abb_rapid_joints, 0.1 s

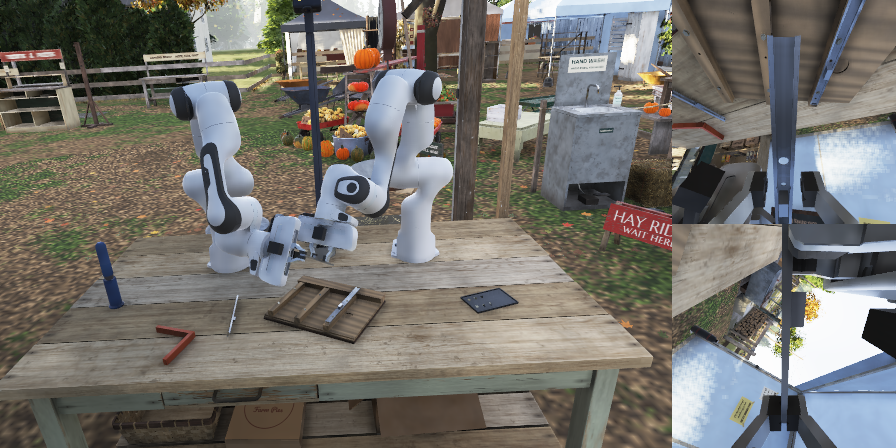R joints -3 6 28 147 137 65 71, 502 -40 243, 45 89 -4, -49 28 82, 4. L joints 2 4 34 143 -91 6 99, 421 7 194, 49 -27 -83, 44 90 -3, 28. Camera 1645 69 798, -93 -1 -38, 1 100 -5
T_ROB_R: MoveAbsJ [-3.3,6.5,27.8,147.2,136.7,65.4,71.3], vmax, fine, tool0;
T_ROB_R: g_MoveTo 4.0;
T_ROB_L: MoveAbsJ [2.1,3.8,34.1,143.2,-90.7,5.8,98.5], vmax, fine, tool0;
T_ROB_L: g_MoveTo 27.5;

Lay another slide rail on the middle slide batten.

T_ROB_R: MoveAbsJ [-3.3,6.5,27.8,147.2,136.7,65.4,71.4], vmax, fine, tool0;
T_ROB_R: g_MoveTo 0.0;
T_ROB_L: MoveAbsJ [2.1,4.1,34.1,142.9,-91.0,6.0,98.7], vmax, fine, tool0;
